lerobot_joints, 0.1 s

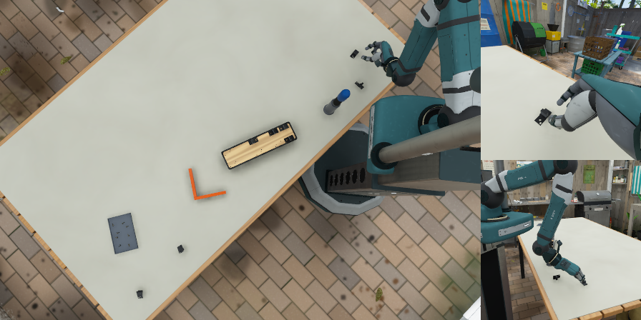R joints -18 64 139 -74 49, 418 153 49, 21 54 -81, 95 -32 3, 14, tips 15 26 124, 16 67 125, 6 43 74. Torso joints 710. Base. Camera -237 626 1386, 11 1 -99, 10 -99 1
{"j1.pos": -17.9, "j2.pos": 64.2, "j3.pos": 139.5, "j4.pos": -74.3, "j5.pos": 48.6, "grip.pos": 15, "thumb_x.pos": 15.0, "thumb_y.pos": 26.2, "thumb_z.pos": 124.1, "index_x.pos": 15.6, "index_y.pos": 67.4, "index_z.pos": 125.1, "middle_x.pos": 6.3, "middle_y.pos": 43.4, "middle_z.pos": 73.9, "t1.pos": 710.3, "forward.pos": 0.0, "left.pos": 0.0, "turn_left.pos": 0.0}

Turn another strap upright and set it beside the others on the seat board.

{"j1.pos": -18.7, "j2.pos": 62.2, "j3.pos": 139.1, "j4.pos": -70.9, "j5.pos": 39.7, "grip.pos": 15, "thumb_x.pos": 14.9, "thumb_y.pos": 26.4, "thumb_z.pos": 124.1, "index_x.pos": 15.5, "index_y.pos": 67.6, "index_z.pos": 125.1, "middle_x.pos": 6.2, "middle_y.pos": 43.3, "middle_z.pos": 73.9, "t1.pos": 710.3, "forward.pos": 0.0, "left.pos": 0.0, "turn_left.pos": 0.0}
